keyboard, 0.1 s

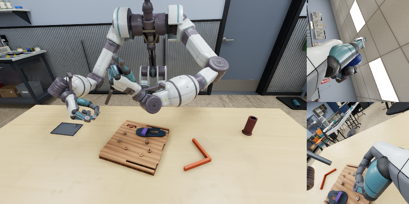R -271 379 520, 89 45 6, 0 14 -99, 0, tips 24 48 133, 28 67 135, 9 56 78. L -168 124 538, -47 -73 50, 49 26 83, 0, tips 86 -117 98, 31 -42 88, 7 -42 72. Base. Camera 550, -2 52 85, 100 3 0

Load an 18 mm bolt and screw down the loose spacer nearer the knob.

R> d10 r9 s3 q1 l2
